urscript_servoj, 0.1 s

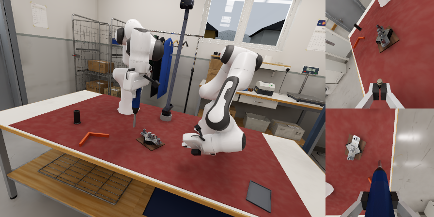R joints 29 14 4 96 -1 70 -56, 594 -16 360, 0 1 -100, 100 0 0, 34. L joints -29 26 24 128 53 66 -13, 530 255 124, -19 -86 -48, -61 49 -63, 3. Camera 1262 304 576, -90 -25 -35, -31 94 13
servoj([0.5064, 0.2478, 0.0726, 1.6730, -0.0180, 1.2180, -0.9855]) # right
rq_move(146) # right
servoj([-0.5048, 0.4596, 0.4186, 2.2302, 0.9182, 1.1496, -0.2215]) # left
rq_move(247) # left

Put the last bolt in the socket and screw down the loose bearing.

servoj([0.5547, 0.2410, 0.1055, 1.6884, -0.0272, 1.2103, -0.9045]) # right
rq_move(178) # right
servoj([-0.4655, 0.5143, 0.4369, 2.2136, 1.0218, 1.2028, 0.0600]) # left
rq_move(254) # left
